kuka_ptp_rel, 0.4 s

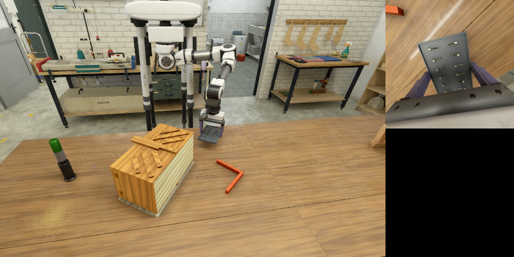R joints -79 99 104 113 -93 -73 -2, 654 190 823, 0 0 -100, -50 -87 0, 96. Torso joints 620. Base. Camera 1466 -46 1380, -83 14 -54, 16 99 2

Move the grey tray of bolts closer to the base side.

PTP_REL {A1 -0.04, A2 0.03, A3 -0.02, A4 0.06, A5 0.00, A6 0.00, A7 -0.02}
GRIP(78.0)
SET_base({forward -4.0, left -33.1, turn_left 0.03})
